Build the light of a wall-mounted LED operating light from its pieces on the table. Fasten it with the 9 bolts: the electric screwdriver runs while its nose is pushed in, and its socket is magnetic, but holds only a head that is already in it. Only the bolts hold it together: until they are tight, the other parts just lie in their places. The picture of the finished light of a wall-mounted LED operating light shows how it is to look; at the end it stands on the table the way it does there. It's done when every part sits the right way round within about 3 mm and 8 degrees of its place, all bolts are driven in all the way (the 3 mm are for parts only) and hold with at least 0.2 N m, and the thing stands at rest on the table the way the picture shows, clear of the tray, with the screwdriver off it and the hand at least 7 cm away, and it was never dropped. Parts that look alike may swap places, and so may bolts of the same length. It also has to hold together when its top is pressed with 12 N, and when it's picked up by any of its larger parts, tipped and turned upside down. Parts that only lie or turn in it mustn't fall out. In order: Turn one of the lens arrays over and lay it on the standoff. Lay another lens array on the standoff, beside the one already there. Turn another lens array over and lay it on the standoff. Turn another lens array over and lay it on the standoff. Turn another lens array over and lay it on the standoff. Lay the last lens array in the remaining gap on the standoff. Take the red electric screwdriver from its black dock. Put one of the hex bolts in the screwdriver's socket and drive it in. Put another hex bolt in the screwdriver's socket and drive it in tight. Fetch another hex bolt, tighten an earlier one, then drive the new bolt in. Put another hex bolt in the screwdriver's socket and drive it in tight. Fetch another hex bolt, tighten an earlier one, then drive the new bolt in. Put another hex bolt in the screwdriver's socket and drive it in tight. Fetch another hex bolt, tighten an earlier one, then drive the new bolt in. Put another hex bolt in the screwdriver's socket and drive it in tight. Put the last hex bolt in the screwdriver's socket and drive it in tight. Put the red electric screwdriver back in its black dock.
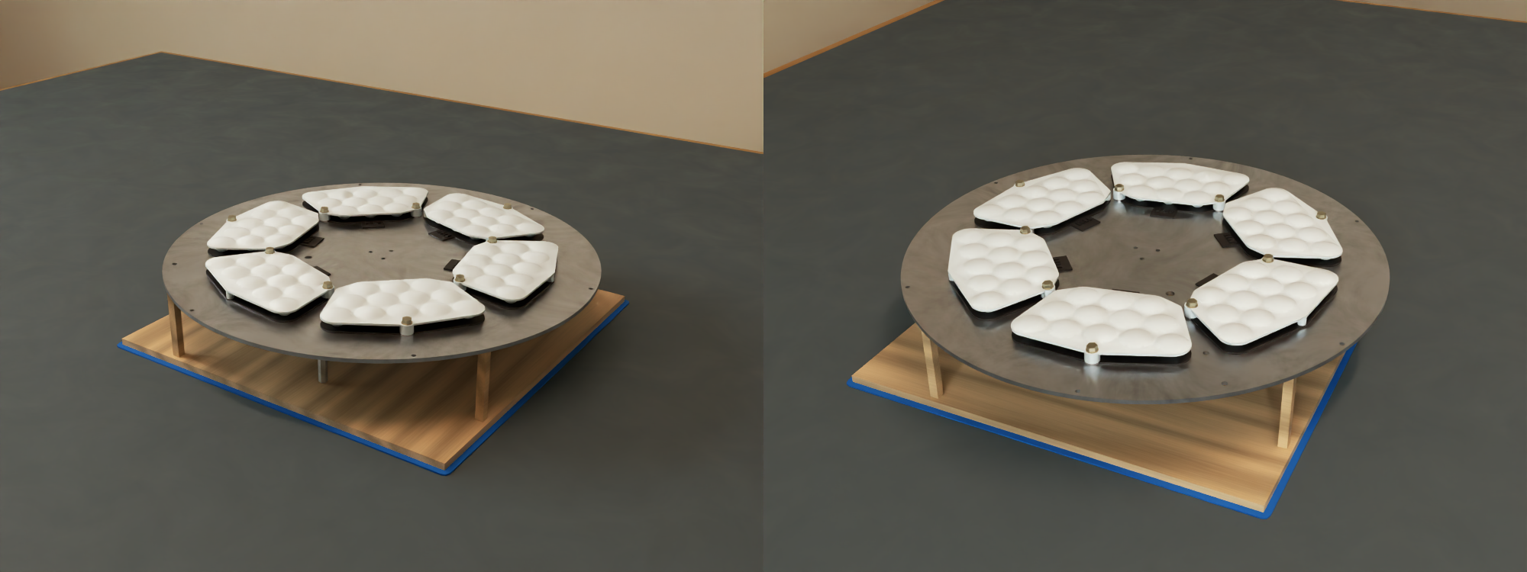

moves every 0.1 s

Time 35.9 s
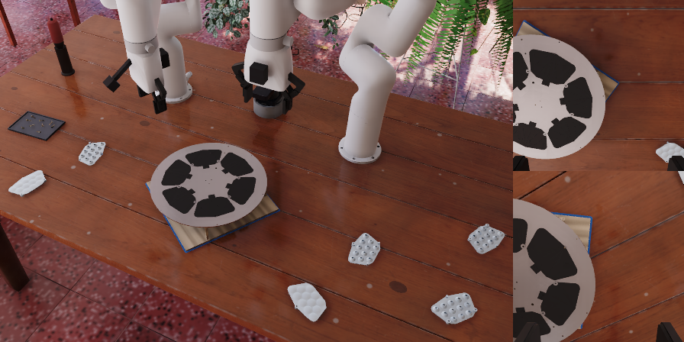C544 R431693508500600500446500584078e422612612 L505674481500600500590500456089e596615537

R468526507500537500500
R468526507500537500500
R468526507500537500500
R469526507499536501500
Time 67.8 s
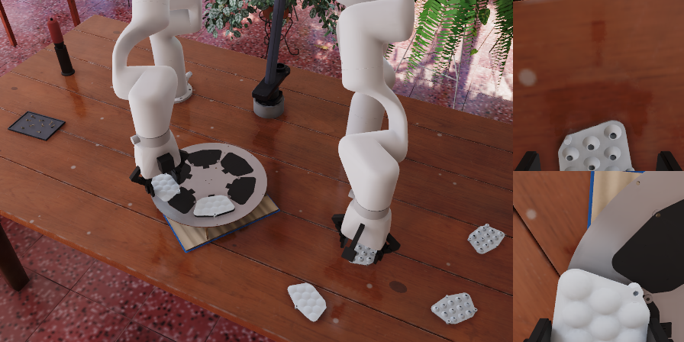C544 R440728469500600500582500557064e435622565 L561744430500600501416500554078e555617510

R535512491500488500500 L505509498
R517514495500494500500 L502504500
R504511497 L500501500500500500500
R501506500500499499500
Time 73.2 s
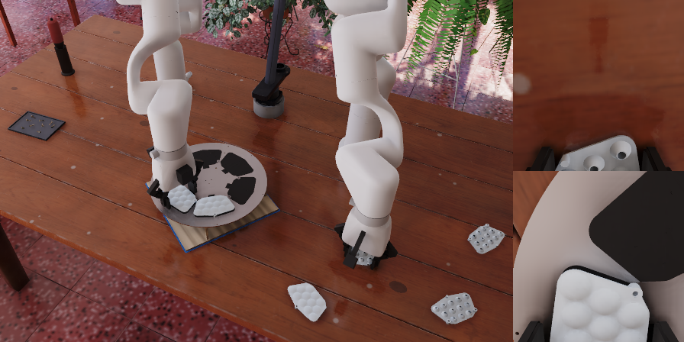C544 R449736467500600500574499567074e438625560 L562750430500600500415500553061e551620505

hold
hold
hold
hold
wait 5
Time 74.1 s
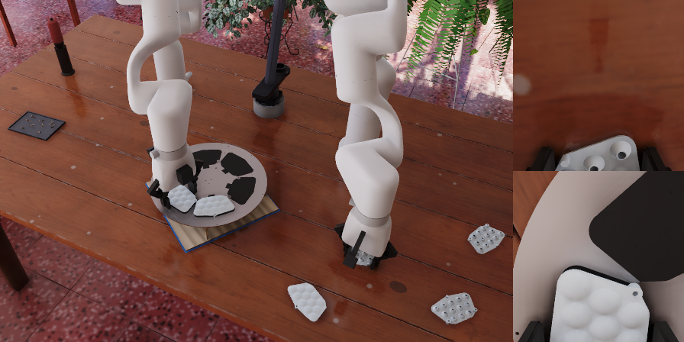C544 R449736467500600500574499567074e438625560 L562750430500600500415500553061e551620505

hold
hold
hold
hold
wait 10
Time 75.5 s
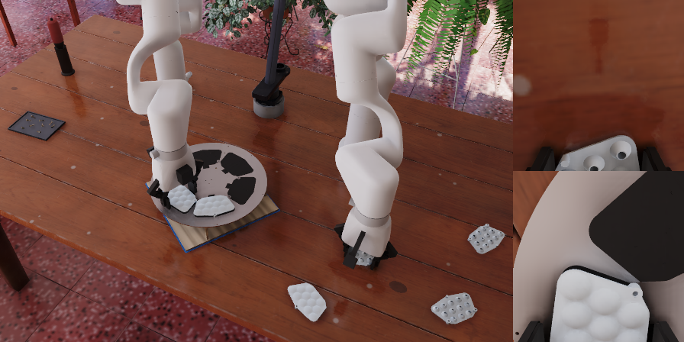C544 R449736467500600500574499567074e438625560 L562750429500600500415500553061e551620505

R500498500 L501500503e498500503
R499494500 L500491503
R499487500499500499500 L493479503501496503500
R499478501498499497500 L479467506504489509500
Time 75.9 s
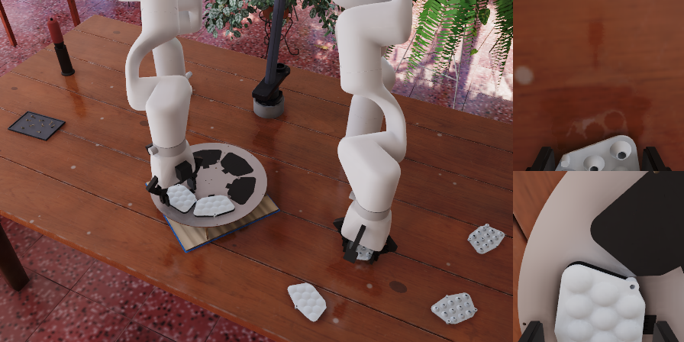C544 R449732467502600499574499567074e438624561 L560744431496600501413496549061e554617509

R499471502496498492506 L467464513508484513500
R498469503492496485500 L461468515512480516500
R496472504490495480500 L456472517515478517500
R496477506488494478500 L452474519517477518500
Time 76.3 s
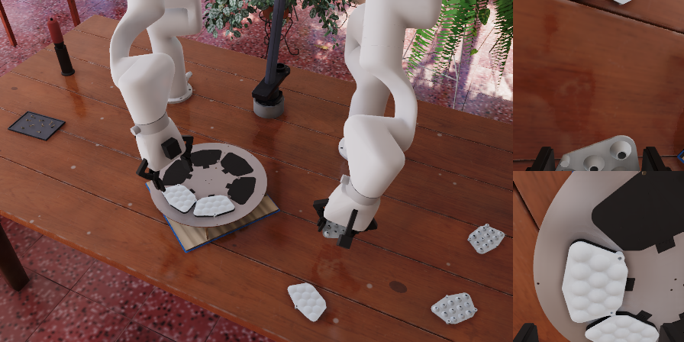C544 R448719468524596488569492572080e432618571 L542732438471595513406469518061e570613515

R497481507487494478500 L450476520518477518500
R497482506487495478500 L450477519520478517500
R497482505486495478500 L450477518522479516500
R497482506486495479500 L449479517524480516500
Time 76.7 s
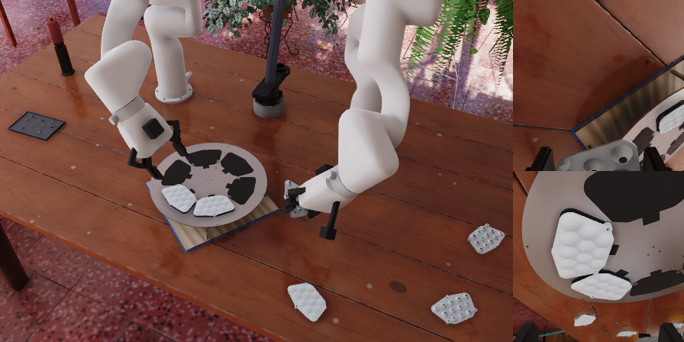C544 R447712471551583475560487579080e427615579 L524723445447581524415451481062e572612516

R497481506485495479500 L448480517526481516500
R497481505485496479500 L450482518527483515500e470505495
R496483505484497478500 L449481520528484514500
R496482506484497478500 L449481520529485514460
